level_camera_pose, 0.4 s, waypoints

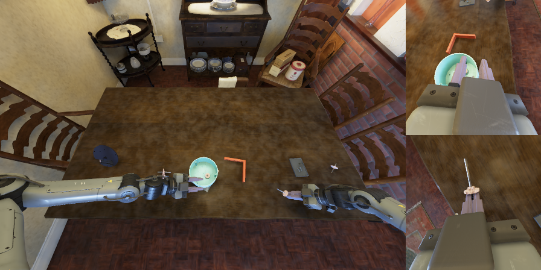R 440 753 53, -54 84 10, 36 12 93, 4. L -15 654 94, 85 51 13, -3 30 -95, 30. Base. Head 0 62. Camera 841, 0 88 47, 100 0 0
R610688263446584510536512593004 L496663274585551513497530405030 B500500500 E500500

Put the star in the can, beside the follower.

R586686265430570513529511595000 L503660274576564507481532407030
